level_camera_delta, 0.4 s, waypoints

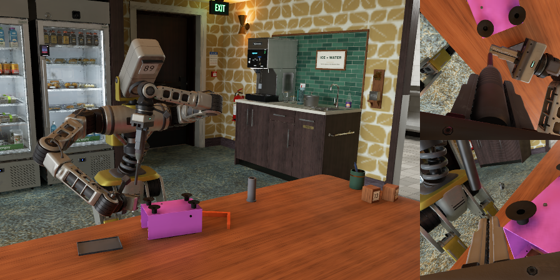R -280 511 1412, 24 22 95, 96 9 -27, 2. L -257 315 1438, -13 99 -8, -20 -10 -97, 32. Base. Camera 1411, 0 20 98, 100 -2 0

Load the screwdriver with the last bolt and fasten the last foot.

R500500499499499500498 L500520496500500500490 B499500500
